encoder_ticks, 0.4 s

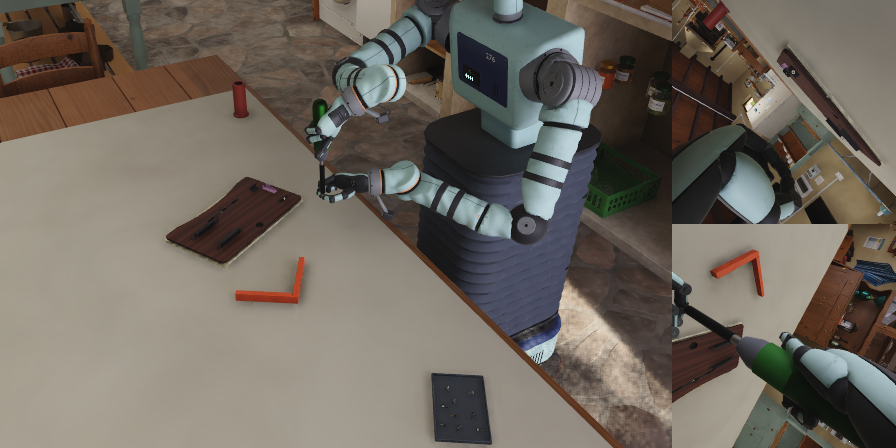R joints 82 9 -48 85 58 -144 51, 584 -5 266, 38 -78 -49, 83 52 -19, 0, tips 54 81 66, 17 34 76, 4 22 60. L joints 32 23 -44 104 -27 -39 -9, 570 31 113, 98 19 -7, -20 98 -5, 0, tips 15 -33 90, 16 -44 91, 6 -37 60. Torso joints 206. Base. Camera 1173 1195 1003, -39 -70 -59, -88 48 0
2983,2153,1508,3012,2710,408,2632,0,54,81,66,17,34,76,4,22,60,2411,2306,1546,3237,1740,1603,1941,0,15,-33,90,16,-44,91,6,-37,60,206,0,0,2048

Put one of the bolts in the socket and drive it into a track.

2991,2149,1526,3011,2719,391,2631,0,54,80,68,18,31,68,4,25,51,2411,2306,1546,3237,1740,1603,1941,0,15,-33,90,16,-43,91,6,-37,59,206,0,0,2048
